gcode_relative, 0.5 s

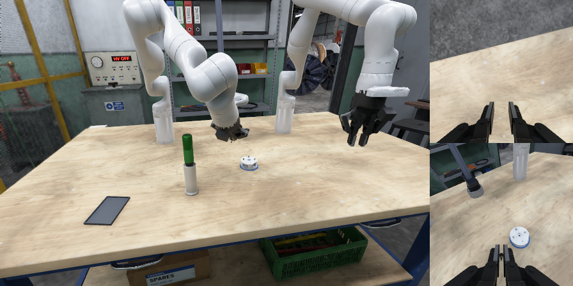R 445 -62 159, -66 30 -69, 54 82 -16, 6. L 579 300 171, 0 0 -100, -24 -97 0, 24. Camera 1072 -216 415, -91 13 -40, 16 99 -2

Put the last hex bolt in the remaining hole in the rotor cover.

T1 G91 G1 X-18.6 Y64.8 Z-64.6 A11.7 B1.9 C8.1 S0.2
